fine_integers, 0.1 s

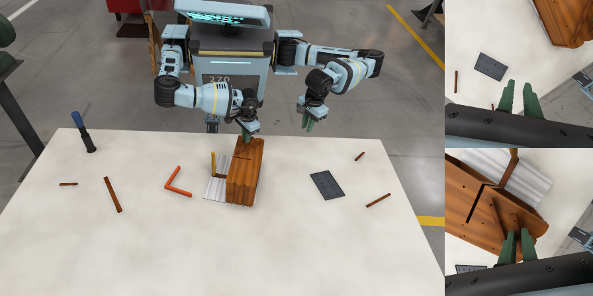R 362 77 940, -1 0 -100, -82 -58 0, 11. L 399 311 1053, 0 0 -100, -82 -57 0, 17. Base. Camera 1284 26 1823, -70 -4 -71, -5 100 0
36177,7727,93965,27887,-14441,-85,1095,39940,31061,105271,-27824,14517,8,1699,0,0,0

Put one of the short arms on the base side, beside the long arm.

36436,7771,93460,27912,-14536,-54,828,39937,31054,105274,-27828,14531,-7,1699,-5,-5,0
